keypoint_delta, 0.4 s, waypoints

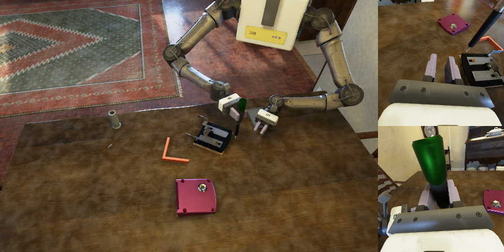R 212 824 736, 49 -2 -87, -87 0 -49, 29. L 322 965 753, -57 29 -77, -81 0 59, 22. Base. Camera 1095, -1 77 63, 100 1 0

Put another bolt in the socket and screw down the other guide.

R429533524489499494509499504 L500500500 B500500500
